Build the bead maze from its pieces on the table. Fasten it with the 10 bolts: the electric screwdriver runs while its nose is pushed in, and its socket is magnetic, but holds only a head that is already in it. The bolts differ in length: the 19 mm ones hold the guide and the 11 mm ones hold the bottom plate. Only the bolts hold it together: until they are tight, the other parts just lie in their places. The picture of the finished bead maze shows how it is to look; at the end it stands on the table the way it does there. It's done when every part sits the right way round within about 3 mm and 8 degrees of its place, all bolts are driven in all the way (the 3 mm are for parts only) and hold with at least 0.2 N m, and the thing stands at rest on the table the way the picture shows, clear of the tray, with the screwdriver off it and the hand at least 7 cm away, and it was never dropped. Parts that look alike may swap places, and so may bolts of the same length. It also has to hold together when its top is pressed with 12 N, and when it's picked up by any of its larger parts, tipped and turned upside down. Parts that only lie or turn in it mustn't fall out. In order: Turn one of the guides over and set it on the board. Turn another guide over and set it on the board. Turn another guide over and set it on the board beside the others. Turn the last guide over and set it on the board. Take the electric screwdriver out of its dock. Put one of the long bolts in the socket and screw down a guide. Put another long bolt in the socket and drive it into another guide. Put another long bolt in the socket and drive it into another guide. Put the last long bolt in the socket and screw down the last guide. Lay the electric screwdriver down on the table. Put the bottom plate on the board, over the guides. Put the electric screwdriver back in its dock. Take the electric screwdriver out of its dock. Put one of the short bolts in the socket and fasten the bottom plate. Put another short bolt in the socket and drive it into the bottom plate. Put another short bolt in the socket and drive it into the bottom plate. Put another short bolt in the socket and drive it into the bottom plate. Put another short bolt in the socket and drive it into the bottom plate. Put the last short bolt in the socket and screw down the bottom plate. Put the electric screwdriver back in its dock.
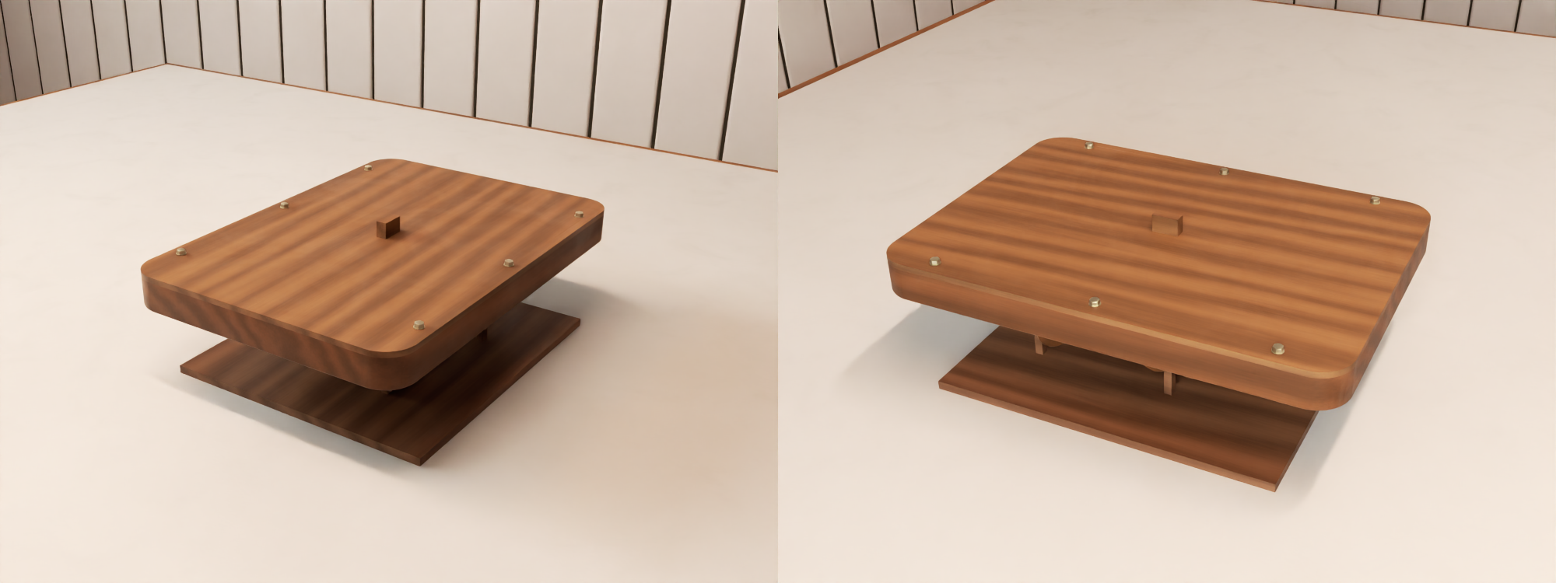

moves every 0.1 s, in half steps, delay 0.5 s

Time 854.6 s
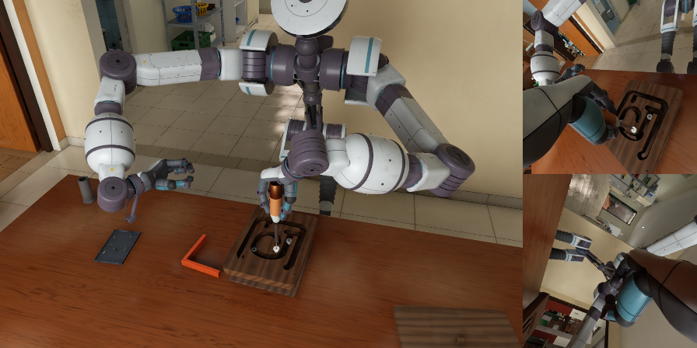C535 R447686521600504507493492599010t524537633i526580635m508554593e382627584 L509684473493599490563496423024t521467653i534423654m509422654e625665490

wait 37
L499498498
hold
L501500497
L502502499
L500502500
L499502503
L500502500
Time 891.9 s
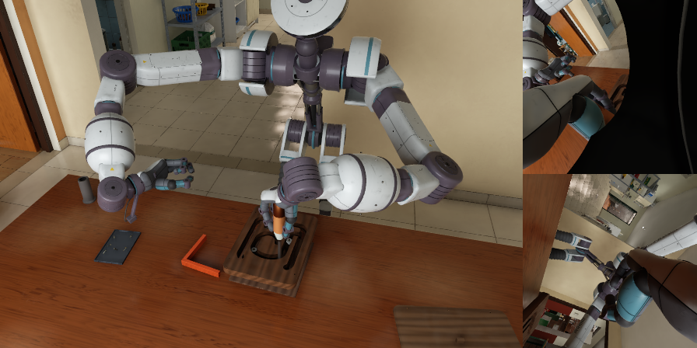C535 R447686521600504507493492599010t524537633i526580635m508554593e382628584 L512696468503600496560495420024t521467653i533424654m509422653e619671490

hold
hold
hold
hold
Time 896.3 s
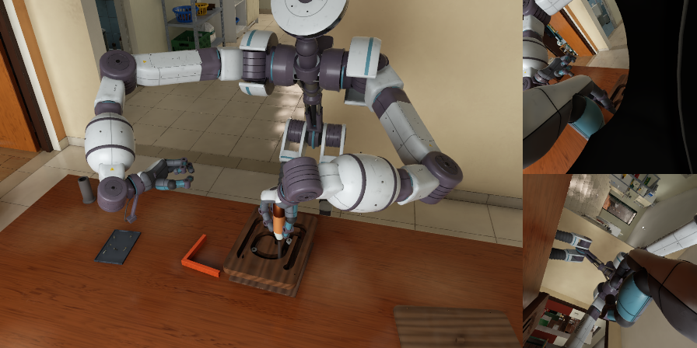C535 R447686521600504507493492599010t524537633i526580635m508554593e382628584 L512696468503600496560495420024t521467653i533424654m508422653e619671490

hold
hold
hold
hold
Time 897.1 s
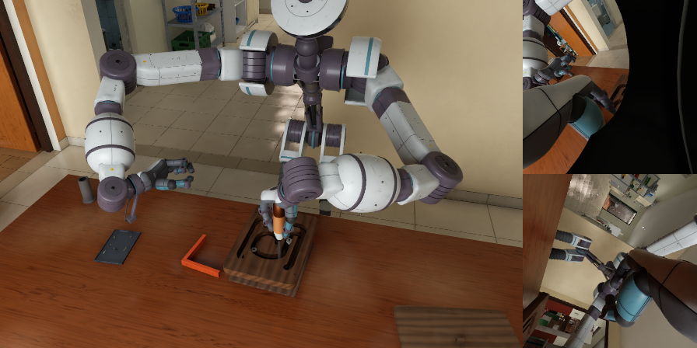C535 R447686521600504507493492599010t524537633i526580635m508554593e382628584 L512696468503600496560495420024t521467653i533424654m508422653e619671490

hold
hold
hold
hold
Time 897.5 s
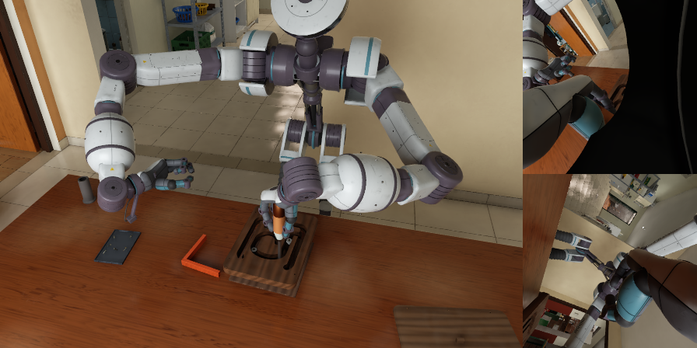C535 R447686521600504507493492599010t524537633i526580635m508554593e382628584 L512696468503600496560495420024t521467653i533424654m508422653e619671490

hold
hold
hold
hold
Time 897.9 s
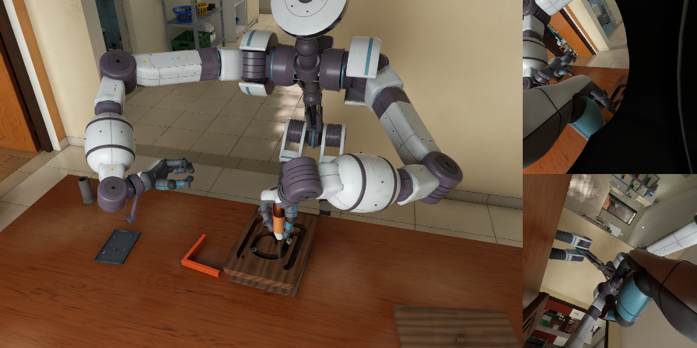C535 R447686521600504507493492599010t524537633i526580635m508554593e382628584 L512696468503600496560495420024t521467653i533424654m508422653e619671490

hold
Lm500512496
Lt500473492
hold
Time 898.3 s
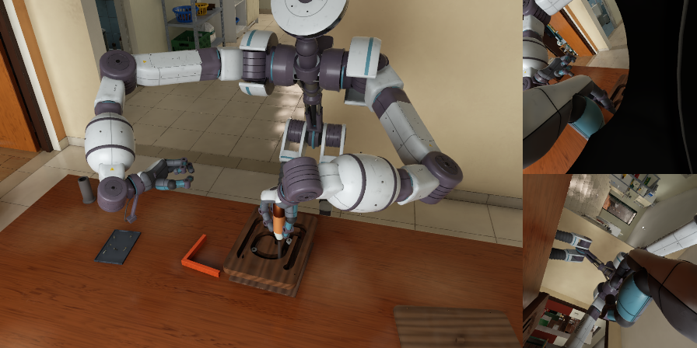C535 R447686521600504507493492599010t524537633i526580635m508554593e382628584 L512696468503600496560495420024t521467653i533424654m508422653e619671490

hold
hold
hold
hold
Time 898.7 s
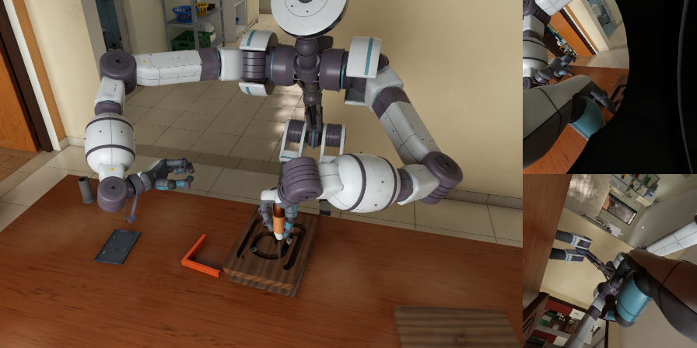C535 R447686521600504507493492599010t524537633i526580635m508554593e382628584 L512696468503600496560495420024t521467653i533424654m508422653e619671490

hold
Lt501473492
hold
hold
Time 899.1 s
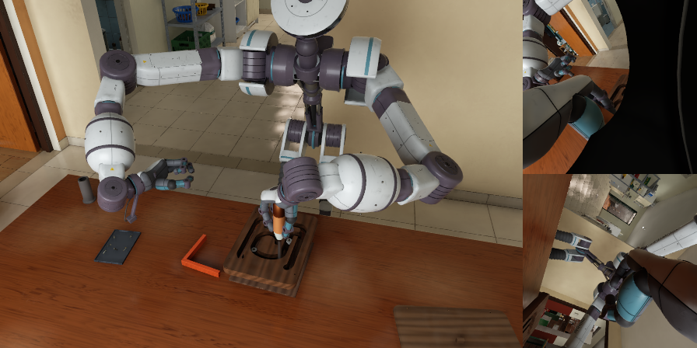C535 R447686521600504507493492599010t524537633i526580635m508554593e382628584 L512696468503600496560495420024t520467653i533424654m508422653e619671490

hold
hold
hold
hold
hold
hold
hold
hold
hold
hold
hold
hold
hold
hold
hold
hold
hold
hold
hold
hold
hold
hold
hold
hold
hold
Lt502473491
hold
hold
Lt502473492i498512496
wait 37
Lm500512497
Lt503473492
Li498512495
Lm500512496
hold
hold
hold
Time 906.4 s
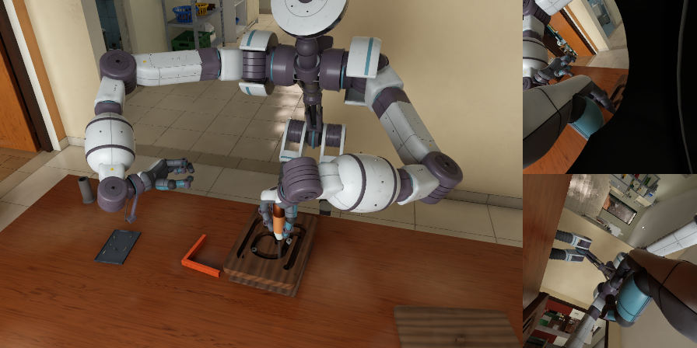C535 R447686521600504507493492599010t524537633i526580635m508554593e382628584 L512696468503600496560495420024t520467653i533424654m508422654e619671490

hold
hold
hold
hold
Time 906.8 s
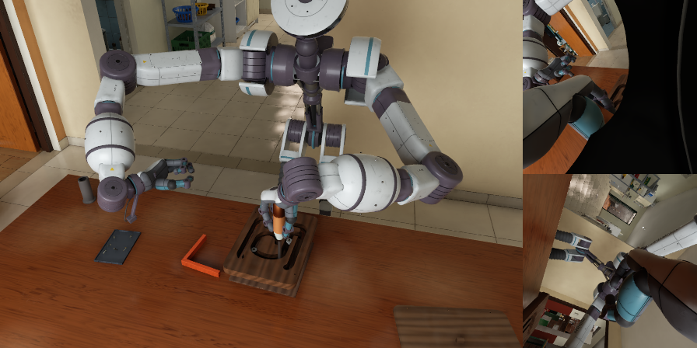C535 R447686521600504507493492599010t524537633i526580635m508554593e382628584 L512696468503600496560495420024t520467653i533424654m508422654e619671490

hold
hold
hold
hold
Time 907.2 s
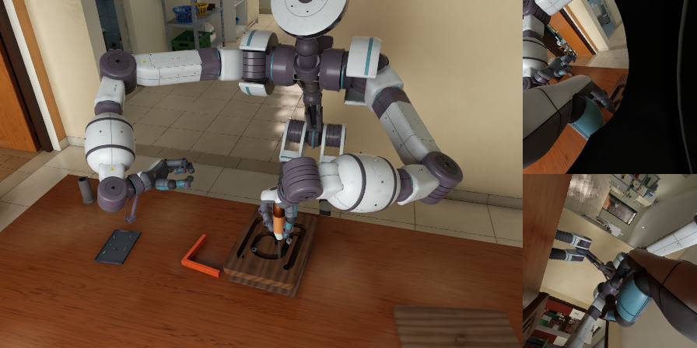C535 R447686521600504507493492599010t524537633i526580635m508554593e382628584 L512696468503600496560495420024t520467653i534424654m508422654e619671490

hold
hold
hold
hold
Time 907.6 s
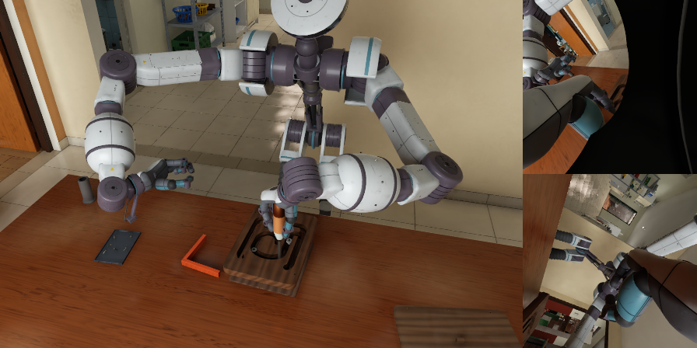C535 R447686521600504507493492599010t524537633i526580635m508554593e382628584 L512696468503600496560495420024t520467653i533424654m508422654e619671490

hold
hold
hold
hold
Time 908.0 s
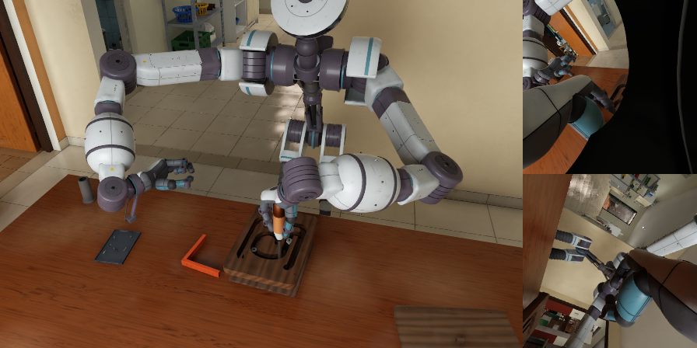C535 R447686521600504507493492599010t524537633i526580635m508554593e382628584 L512696468503600496560495420024t520467653i534424654m508422654e619671490

hold
L501502502
L501500502
L500494500
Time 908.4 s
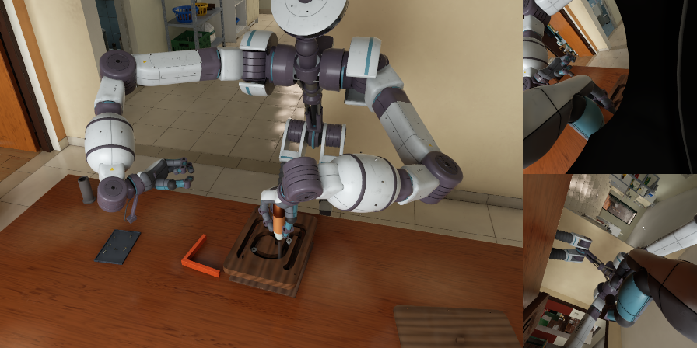C535 R447686521600504507493492599010t524537633i526580635m508554593e382628584 L512696468503600496560495420024t520467653i534424654m508422654e619671490

L500486500
L500468500
L501450502
L507444501500498500500i498512496m500513495
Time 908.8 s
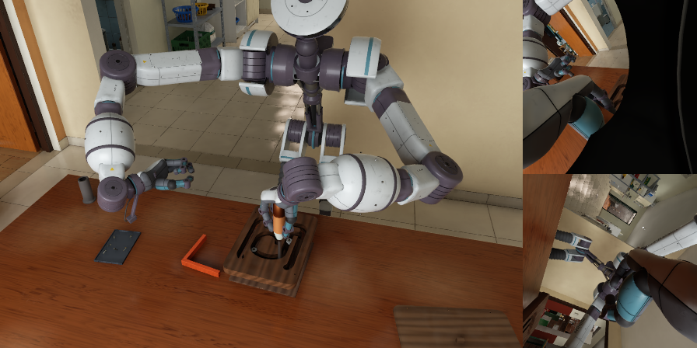C535 R447686521600504507493492599010t524537633i526580635m508554593e382628584 L512696468503600496560495420024t520467653i533424654m508422654e619671490

L518446500499496498500
L540454497499492498500
L565464496500488500500
L590476495498482501500
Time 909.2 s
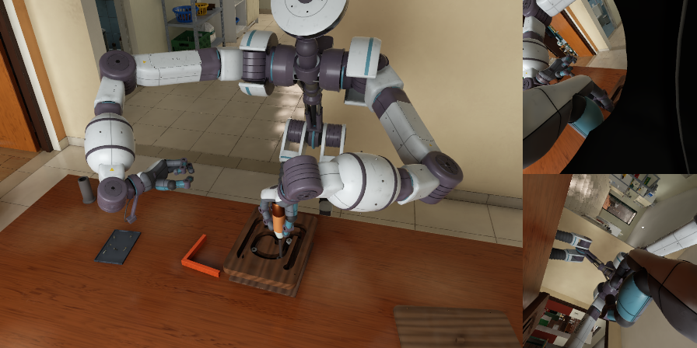C535 R447686521600504507493492599010t524537633i526580635m508554593e382628584 L512694468503600497560496420024t521467653i534424654m508421654e619670489

L605486497497480499500
L608488500497480499500
L606490506500480500500
L606490510500480500500
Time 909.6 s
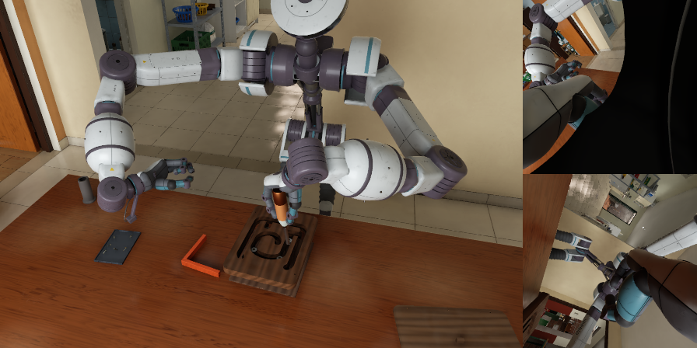C535 R446686521600504507493492599010t524537633i526580635m508554593e382627584 L515683468504600496563495422024t521467653i534424654m509421655e621665489

L607490512500478500500
L607490516500478500500
L605490522500478500500
L605490526500478500500
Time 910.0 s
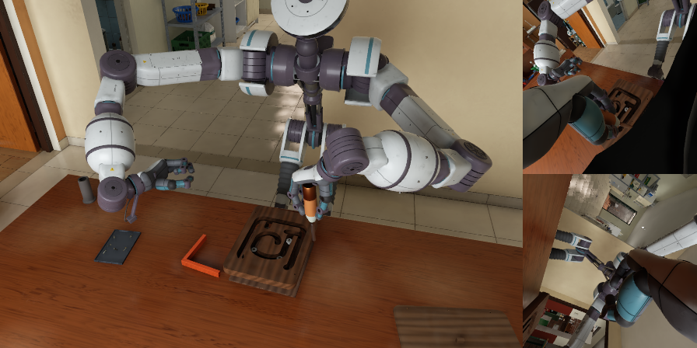C535 R447686521600504507493492599010t524537633i526580635m508554593e382628584 L535680467504600495572493431024t521467653i534424654m509421655e641664495

L604490529501478502500m499514494
L598490529501480502500
L590492527501482502500
L570492522501484502500
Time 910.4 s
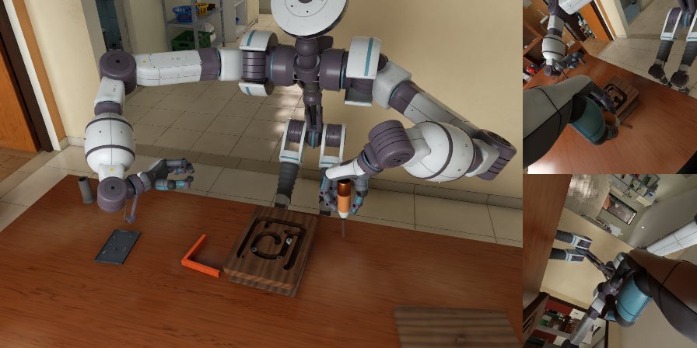C535 R447686521600504507493492599010t524537633i526580635m508554593e382628584 L557678470505600495582493443024t521467653i534424654m509421655e662662506

L548494517501488502500i498512496
L523496511
L508498503502498499500
hold
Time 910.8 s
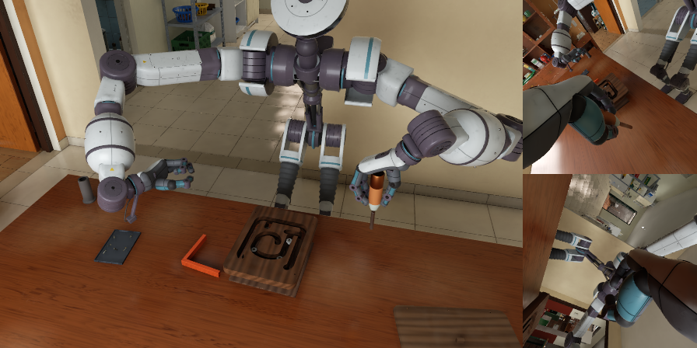C535 R447686521600504507493492599010t524537633i526580635m508554593e382628584 L578676475504600495590494456024t521467653i534424654m508421654e682657523

Lt501474492
hold
hold
hold
